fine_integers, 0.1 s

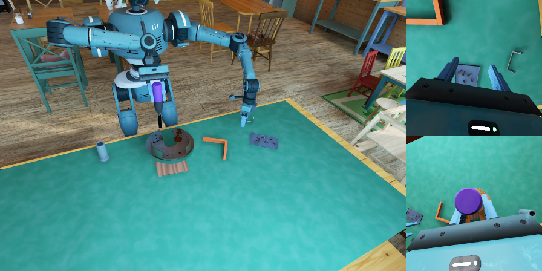R 531 -61 355, 58 -6 -81, -10 -100 0, 35. L 509 404 102, 0 0 -100, -70 71 0, 70. Base. Camera 1316 -269 876, -66 35 -66, 43 90 6
53115,-6052,35458,29597,-1462,9480,3460,50941,40399,10175,-11947,29045,1,6957,0,0,0

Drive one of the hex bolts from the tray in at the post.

53076,-6049,35563,29590,-1462,9500,66,50928,40403,10193,-11947,29042,-2,6957,0,286,-36
